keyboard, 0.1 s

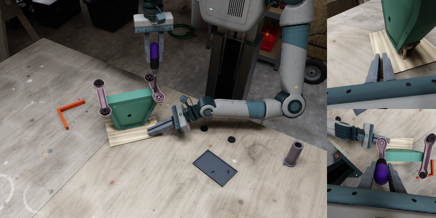R -31 636 918, 1 100 -3, -99 0 -16, 33. L -51 954 839, -88 46 -10, -11 1 99, 8. Base. Camera 976, 0 70 72, 100 0 0

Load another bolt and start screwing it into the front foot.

R> d1 f1 w2 x10
